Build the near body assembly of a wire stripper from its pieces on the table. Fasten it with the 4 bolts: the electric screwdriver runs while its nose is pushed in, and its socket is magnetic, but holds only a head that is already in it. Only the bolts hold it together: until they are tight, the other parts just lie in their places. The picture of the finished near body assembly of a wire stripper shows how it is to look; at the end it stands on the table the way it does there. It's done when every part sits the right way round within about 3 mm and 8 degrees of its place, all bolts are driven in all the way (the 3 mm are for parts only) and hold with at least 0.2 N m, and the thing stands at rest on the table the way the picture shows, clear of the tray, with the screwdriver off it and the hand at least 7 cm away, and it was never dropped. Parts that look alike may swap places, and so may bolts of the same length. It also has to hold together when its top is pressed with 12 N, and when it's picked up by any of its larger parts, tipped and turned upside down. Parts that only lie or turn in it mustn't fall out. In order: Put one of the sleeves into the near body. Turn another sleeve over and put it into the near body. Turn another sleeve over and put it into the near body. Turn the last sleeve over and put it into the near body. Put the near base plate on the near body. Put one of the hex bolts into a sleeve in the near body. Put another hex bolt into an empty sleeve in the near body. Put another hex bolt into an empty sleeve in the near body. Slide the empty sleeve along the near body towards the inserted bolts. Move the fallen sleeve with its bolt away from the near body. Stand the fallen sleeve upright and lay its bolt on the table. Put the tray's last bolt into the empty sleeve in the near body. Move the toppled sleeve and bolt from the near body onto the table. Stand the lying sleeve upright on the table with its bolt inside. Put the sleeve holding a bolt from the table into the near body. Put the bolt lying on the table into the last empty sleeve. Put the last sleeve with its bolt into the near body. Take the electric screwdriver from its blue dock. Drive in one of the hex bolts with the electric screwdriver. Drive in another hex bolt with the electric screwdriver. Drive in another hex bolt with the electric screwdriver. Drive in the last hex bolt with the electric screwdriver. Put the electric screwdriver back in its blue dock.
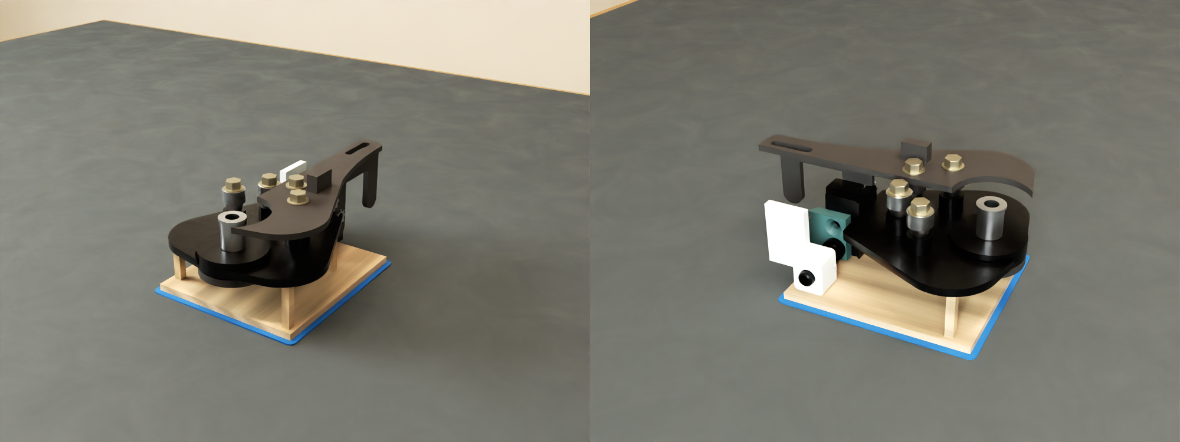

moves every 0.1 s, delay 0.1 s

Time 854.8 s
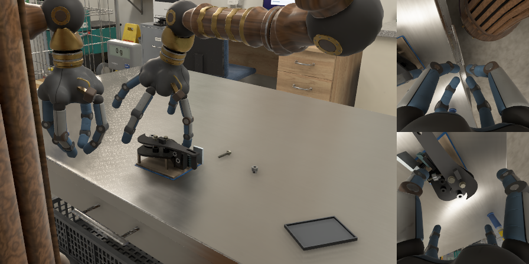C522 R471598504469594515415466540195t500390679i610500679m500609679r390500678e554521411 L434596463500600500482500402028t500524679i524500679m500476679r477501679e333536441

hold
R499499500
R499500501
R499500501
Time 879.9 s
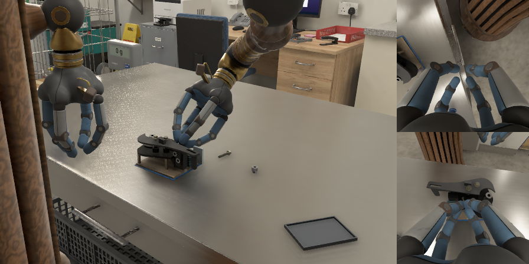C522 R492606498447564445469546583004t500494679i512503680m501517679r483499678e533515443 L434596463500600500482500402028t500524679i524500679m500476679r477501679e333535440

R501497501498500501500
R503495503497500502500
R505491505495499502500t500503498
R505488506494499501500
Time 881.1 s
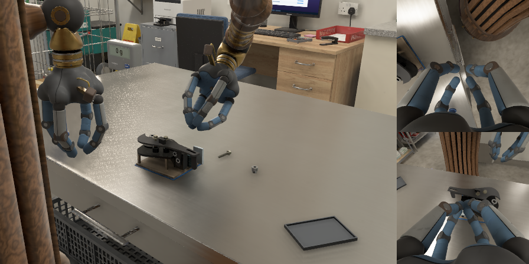C522 R502595496466556424451558565002t500494679i512503680m499515678r484500678e523505457 L434596463500600500482500402028t500524679i524500679m500476679r477501679e333535440

R522501473500482500500e519499491
R523501474500482500500
R524500475500481500500e517495492
R522500476501481499500e520490494
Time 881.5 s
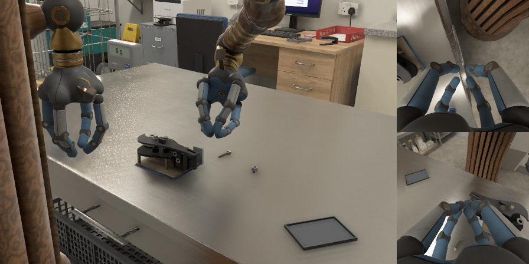C522 R514596485488556418435558549002t500494679i512503680m499515678r484500678e535505451 L434596463500600500482500402028t500524679i524500679m500476679r477501679e333536440

R522499477501481499500e521485498
R522500477500481500500e519482501
R523500476500482500500e520481500
R524499475500482500500
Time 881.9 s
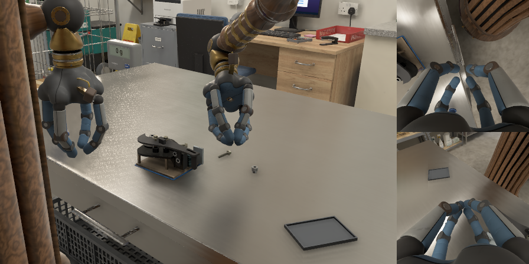C522 R525596475513557419424558529002t500494679i512503680m499515678r484500678e546497449 L434596463500600500482500402028t500524679i524500679m500476679r477501679e333536440

R524499474500482500500
R522500475501482500500e518490491
R519504478501482500500
R516508482501484500500
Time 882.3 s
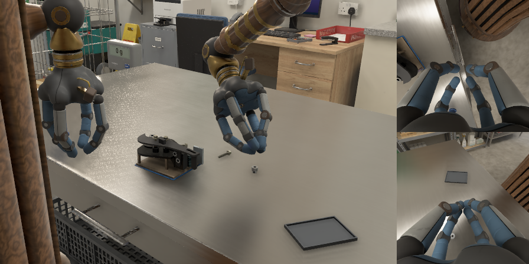C522 R536597465534558426419558507002t500494679i512503680m499515678r484500678e555493444 L434596463500600500482500402028t500524679i524500679m500476679r477501679e333535440

R511514487503490501500
R507519491505496503500
R503524494506499504500
R499526497506500503500
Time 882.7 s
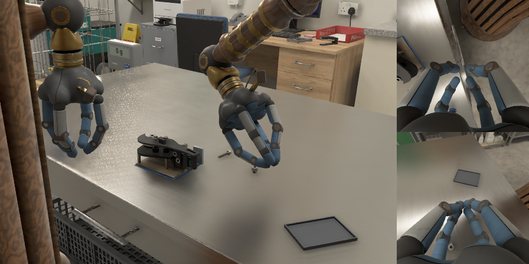C522 R542604460541563434416555500002t500494679i512503680m499515678r484500678e558495439 L434596463500600500482500402028t500524679i524500679m500476679r477501679e333536440

R499523499506500503500e498508496
R501518499505500503500
R501512499505500503500
R500508498505500503500
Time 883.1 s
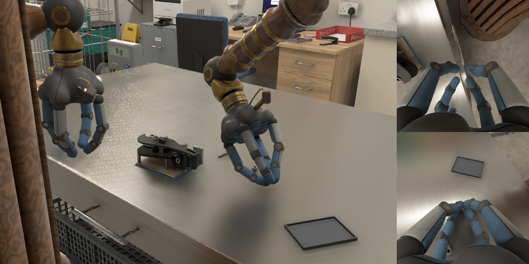C522 R542614460538569439414551504002t500494679i512503680m499515678r484500678e559497436 L434596463500600500482500402028t500524679i524500679m500476679r477501679e333536440

hold
R499500499502500500500
hold
hold
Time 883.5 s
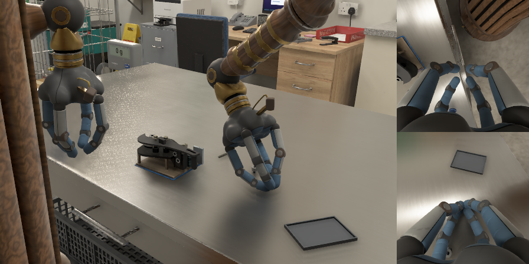C522 R542616460537572442413549506002t500494679i512503680m499515678r484500678e560497435 L434596463500600500482500402028t500524679i524500679m500476679r477501679e333536440

hold
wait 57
Rt500504498i493497497m501498499r503500499
R500496499t500510494i484497491m501489494r512500494
R500491499t500516489i474497483m501480487r521500487
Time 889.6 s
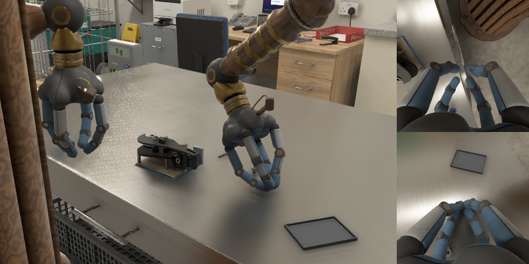C522 R542616460537572442413549506001t500494679i512503680m500515678r484500678e560497435 L434596463500600500482500402028t500524679i524500679m500476679r477501679e333536440

R499482501501499501500t500513491i478497486m501483490r518500489
R496474504501498502500t500503496i488497493m501492497r510499496
R491470510503494503500t500490500i503497498m501504502r498499501
R483472516506489505500t500492501i504497500m501504503r498500502e508479508
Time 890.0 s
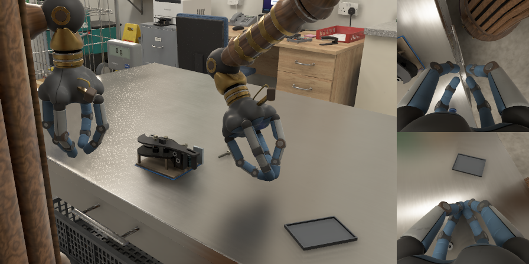C522 R541607461537574444412547504000t500493678i512502679m499511676r487500678e565491434 L434596463500600500482500402028t500524679i524500679m500476679r477501679e333536440

R479473520507486506500t500491501i506498500m501507503r496501501
R479474520507486506500i503499501m501503502r498500501
R479477520507486507500t500492500i506500500m500507500r494500500
R478481520507486507500t500495500i503500500m500504500r497500500
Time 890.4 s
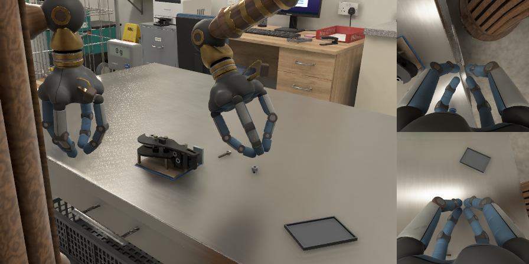C522 R532596471540583461409539490013t500483679i517500679m500516679r483500679e568482437 L434596463500600500482500402028t500524679i524500679m500476679r477501679e333536441

R477486523506486508500t500495500i506500500m500506500r494500500
R475491526504486509500i502500500m500502500r498500500
R475496528504486510500t500494500i507500500m500506500r493500500e493495512
R475499529504486510500t500496500i503500500m500503500r497500500
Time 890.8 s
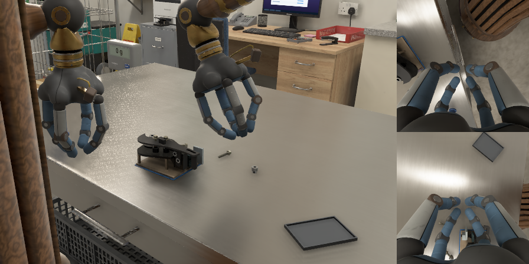C522 R522592482536590475408529472024t500478679i521500679m500521679r479500679e567478441 L434596463500600500482500402028t500524679i524500679m500476679r477501679e333536441

R475501530504486510500t500495500i507500500m500507500r493500500
R475502530504486510500t500498500i502500500m500503500r498500500
R475500530504486510500t500494500i507500500m500507500r493500500
R475498529505486510500t500497500i503500500m500503500r497500500
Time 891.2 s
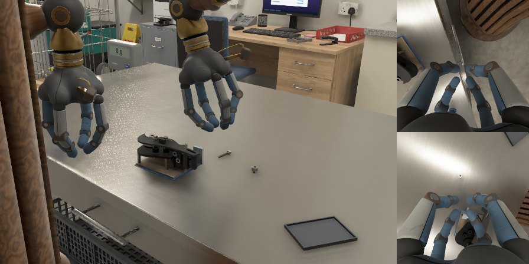C522 R511593496526596487413517454035t500472679i527500679m500527678r473500678e563478445 L434596463500600500482500402028t500524679i524500679m500476679r477501679e333536441

R475497528505486510500t500494500i507500500m500507500r493500500
R475497528504486510500t500498500i502500500m500502500r498500500e492499508
R477501526504486510500t500494500i507500500m500507500r493500500
R481506523504486510500t500490500i511500500m500511500r489500500
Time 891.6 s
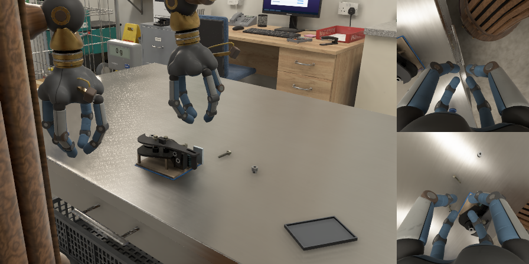C522 R499592509513599496423507436046t500467679i532500679m500532678r468500678e560478448 L434596463500600500482500402028t500524679i524500679m500476679r477501679e333535440

R487512515503487509500t500485500i516500500m500516500r484500500
R495516507502490508500t500483500i518500500m500518500r482500500
R499513502501494505500t500483500i519500500m500518500r481500500
Rt500483500i518500500m500518500r482500500
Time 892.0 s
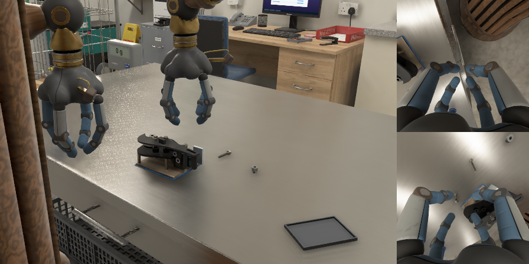C522 R494598515501600499435500424080t500449679i549500679m500549678r451500678e558483447 L434596463500600500482500402028t500524679i524500679m500476679r477501679e333535440

R500501499
Ri507500500
hold
R499499499
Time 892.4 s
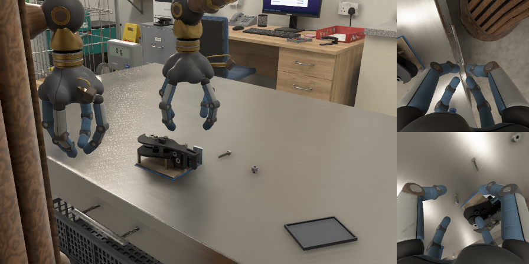C522 R494599515501600500436500423109t500435679i564500679m500564678r436500678e559483447 L434596463500600500482500402028t500524679i524500679m500476679r477501679e333535440

hold
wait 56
R499496499
R499491499
R500488499
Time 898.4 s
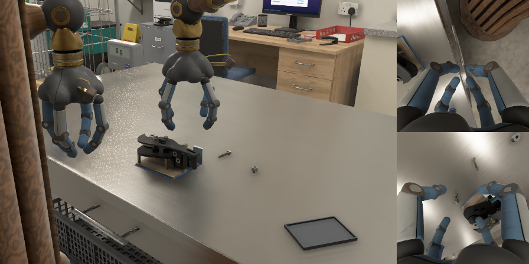C522 R494597515501600500436500423109t500435679i564500679m500564678r436500678e559482447 L434596463500600500482500402028t500524679i524500679m500476679r477501679e333535440

R500488499
R500490500
hold
hold
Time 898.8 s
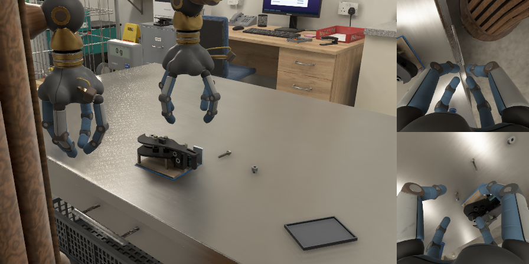C522 R494593515501600500436500423109t500435679i564500679m500564678r436500678e560480447 L434596463500600500482500402028t500524679i524500679m500476679r477501679e333535440

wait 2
Ri502500500m500501501r498500501
Rt500492502i515500502m500508502r489500502
Rt500477504i537500501m500523504r461500501
Rt500465502i559500491m500536501r437500490
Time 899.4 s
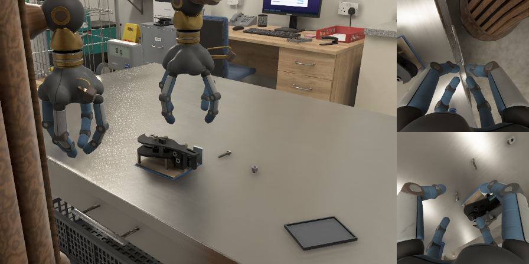C522 R494593515501600500436500423127t500426681i579500681m500573681r422500681e560480447 L434596463500600500482500402028t500524679i524500679m500476679r477501679e333535440

Rt500465498i563500480m500536498r443500485
Ri537500485m500524496r462500483
Rt500491498i518500489r482500489
Rt500496499i511500491m500504499r487500491
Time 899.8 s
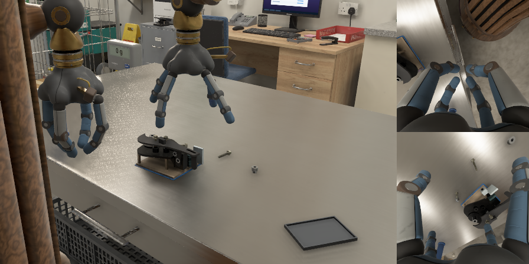C522 R494593515501600500436500423195t500392679i636500665m500608679r364500665e560480447 L434596463500600500482500402028t500524679i524500679m500476679r477501679e333535440

Rr490500492
Rr494500495
R499500499500498500500t500506500m500495500
R498502500500493500500t500506500e497498505
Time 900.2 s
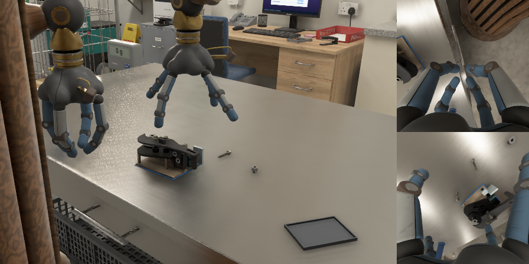C522 R494594515500600500437500423195t500391679i646500658m500609679r354500657e560480447 L434596463500600500482500402028t500524679i524500679m500476679r477501679e333535440

R497504501500490500500t500509500m500491500
R497505502500488500500t500510500m500489500
R497505502500488500500t500509500m500488500
R498506502500488500500t500507500m500489500
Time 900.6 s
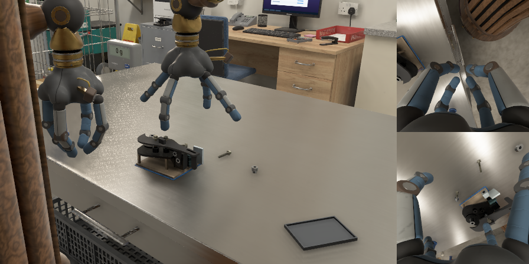C522 R493596516500600499451500413172t500404679i646500658m500595679r354500657e558480449 L434596463500600500482500402028t500524679i524500679m500476679r477501679e333536440

R498506502500488500500t500505500m500489500
R497505501501488500500t500505500m500488500
R497505502501488500500t500506500m500488500
R497505502500488500500t500507500m500488500e493499507
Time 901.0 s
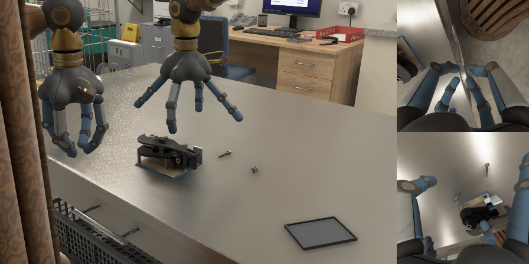C522 R493599517500600500468500405151t500411679i646500658m500582679r354500657e556480451 L434596463500600500482500402028t500524679i524500679m500476679r477501679e333536440

R497505502500489500500t500508500m500488500
R497505503500488500500t500508500m500488500
R497505502500488500500t500508500m500488500
R498505502501488500500t500508500m500488500
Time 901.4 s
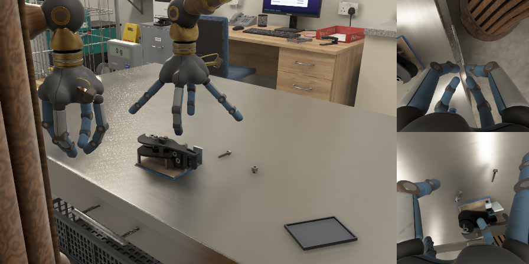C522 R492602519500600499486499401127t500421679i646500658m500568679r354500657e554480453 L434596463500600500482500402028t500524679i524500679m500476679r477501679e333536440

R498506501501488500500t500509500m500488500
R498505501500488500500t500508500m500488500
R497505502500489500500t500511500m500488500
R497505501500489500500t500512499m500488498
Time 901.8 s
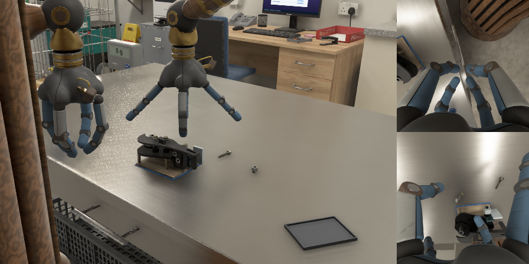C522 R491604520500600499505499400102t500432679i646500658m500553679r354500657e552481454 L434596463500600500482500402028t500524679i524500679m500476679r477501679e333536440

R497508500500490500500t500512500m500488494e493502505
R499512501500494500500t500512500m500488490
R499516502500497500500t500512500m500489487
R498518501t500512498m500488490
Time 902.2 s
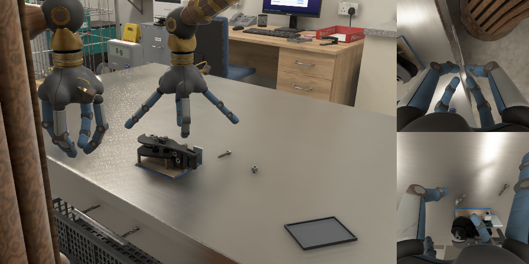C522 R490610521500600499515499401071t500447679i646500658m500538669r354500657e549483456 L434596463500600500482500402028t500524679i524500679m500476679r477501679e333536441

R499516500501500500500t500512492m500490494
R500508499t500511489m500496497
Rt500510488m500497499
Rt500512491m500498499
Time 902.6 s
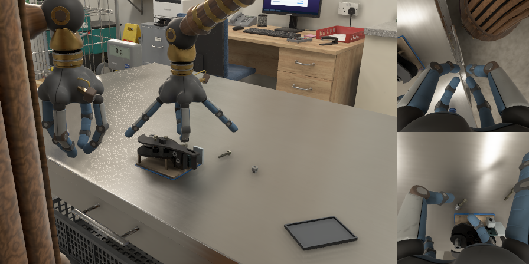C522 R490614521500600499515499401048t500462668i646500658m500530663r354500657e547486455 L434596463500600500482500402028t500524679i524500679m500476679r477501679e333536441

Rt500508498i499500501m500495498r501500501
R499499499t500505500i495500504m500487493r504500503
Rt500508496i493500506m500480487r507500506
Rt500511491i492500506m500480486r508500507
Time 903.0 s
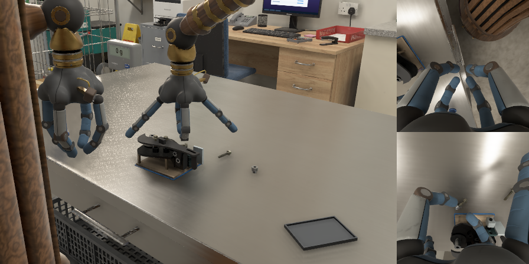C522 R490614521500600500515500401026t500472664i642500661m500518657r358500661e547486455 L434596463500600500482500402028t500524679i524500679m500476679r477501679e333536441

Rt500509491i492500506m500488492r508500506
Rt500496502i506500495m500517511r494500495
hold
hold
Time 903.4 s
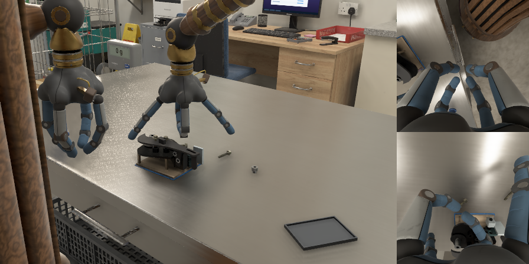C522 R490614521500600500515500401026t500475661i643500660m500520659r357500660e547486455 L434596463500600500482500402028t500524679i524500679m500476679r477501679e333536441

hold
hold
hold
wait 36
R499504499t500505500m500495500
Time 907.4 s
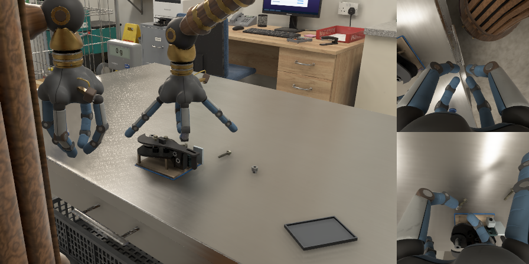C522 R490614521500600500515500401035t500473663i645500658m500528663r354500658e547486455 L434596463500600500482500402028t500524679i524500679m500476679r477501679e333536441

R498512499500501500500
R498516499t500505500
R498513499t500504500m500495500e490507502
R500509499t500501499i499500501m500498499r501500501
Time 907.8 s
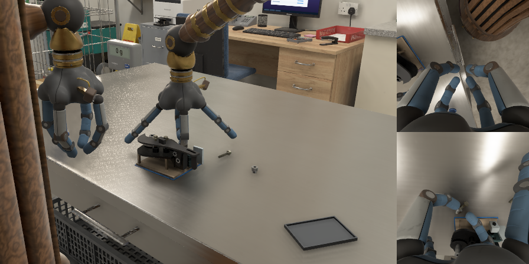C522 R489620521500600499514499401024t500478663i646500658m500523663r354500658e544490456 L434596463500600500482500402028t500524679i524500679m500476679r477501679e333536441

R500508498t500502499i496500504m500496498r504500504
R500506498t500502499i493500506m500496498r507500506
Ri493500506r508500506
R500499499i494500505r506500505
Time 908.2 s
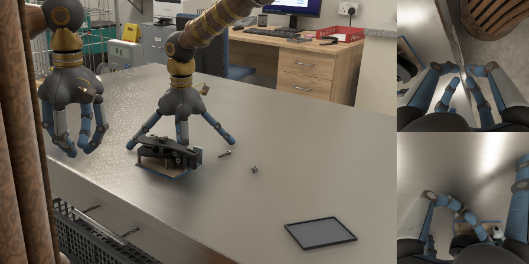C522 R490623521500600499514499401018t500481661i640500663m500518661r360500663e543491455 L434596463500600500482500402028t500524679i524500679m500476679r477501679e333536440

Rt500501500i496500503r506500504
Rt500501500m500499500r507500505
Rt500501500r504500503
Rt500501500i496500503m500499500r506500504
Rt500501500i495500503
Rm500499500r505500503
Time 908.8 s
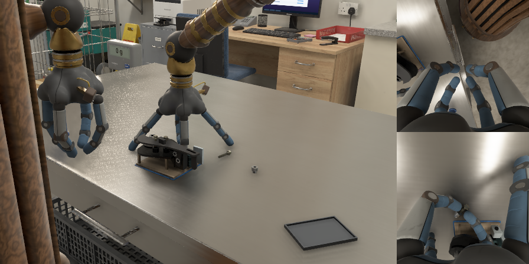C522 R489623521500600499514500401014t500483661i637500665m500517661r365500666e543491455 L434596463500600500482500402028t500524679i524500679m500476679r477501679e333536440

Rt500501500i495500503r506500504
Ri493500505m500499500r507500504
Rt500501500i492500505r507500505
Ri492500505m500499500r507500505
Rt500501500i493500504r508500505
Ri492500505m500499500r505500503
Rt500501500r505500503
Ri493500504m500499500r506500504
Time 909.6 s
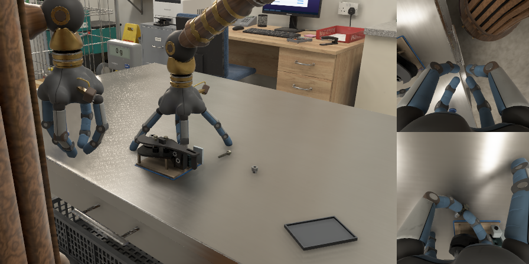C522 R490622521500600500514500401009t500485661i632500668m500514661r367500667e543491455 L434596463500600500482500402028t500524679i524500679m500476679r477501679e333536440

Rt500501500i493500504r507500504
Rm500499500
Ri494500504
Rt500501500i495500504m500499500
hold
Ri494500504m500499500
Ri495500503m500499500
Rt500501500
Ri494500503m500499500
Ri494500504
Rm500499500
Rt500501500i494500504
Rm500499500
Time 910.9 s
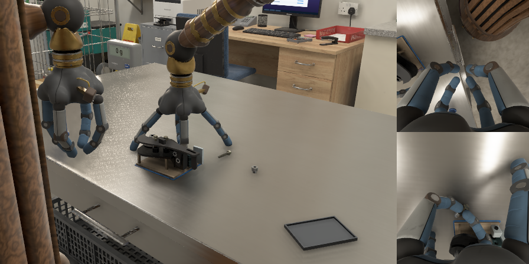C522 R490622521500600500514500401003t500489661i632500668m500511661r367500667e543491455 L434596463500600500482500402028t500524679i524500679m500476679r477501679e333536440

hold
Rm500499500
Rt500501500
Rm500499500
hold
Rm500499500
Rt500501500
hold
Rm500499500
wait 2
Rt500501500
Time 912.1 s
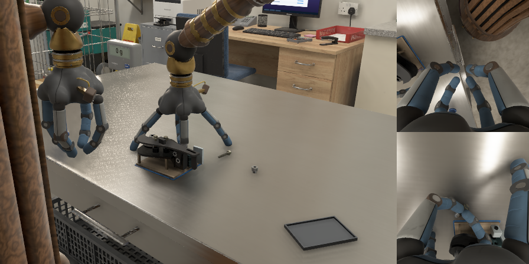C522 R490622521500600500514500401001t500490661i632500668m500510661r367500667e543491455 L434596463500600500482500402028t500524679i524500679m500476679r477501679e333536440

Rm500499499
hold
hold
hold
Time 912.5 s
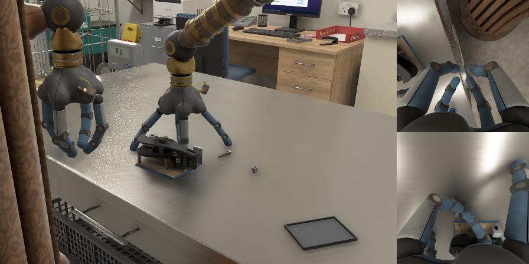C522 R490622521500600500514500401000t500490661i632500668m500510661r367500667e543491455 L434596463500600500482500402028t500524679i524500679m500476679r477501679e333536440

hold
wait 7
R500501499
R500500499m500499500
R499499499
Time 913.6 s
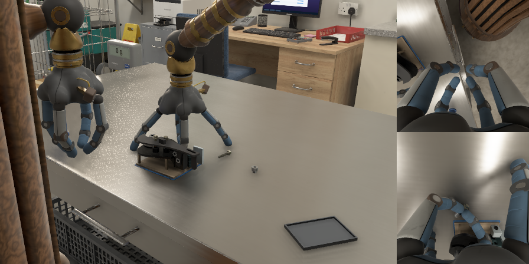C522 R490622521500600500514500401000t500490661i632500668m500510661r368500668e543491455 L434596463500600500482500402028t500524679i524500679m500476679r477501679e333536440

R498500499
Rm500498499r505500503
R498501500
R498501503
